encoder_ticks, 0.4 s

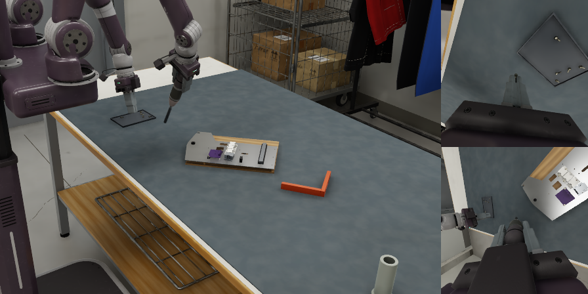R joints 7 9 53 91 63 34 -71, 435 -123 258, 20 48 -85, 19 -87 -45, 36. L joints 7 29 82 48 38 28 -99, 402 163 74, 0 -30 -95, 84 52 -16, 2. Torso joints 815. Base. Camera -430 -1482 845, 54 71 -45, 80 -59 2
2129,2154,2655,3087,2768,2441,1238,36,2127,2378,2983,2591,2485,2371,923,2,815,0,0,2048

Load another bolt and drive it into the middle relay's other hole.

2104,2151,2675,3082,2802,2428,1224,26,2119,2399,2960,2614,2626,2395,1118,0,815,0,0,2048
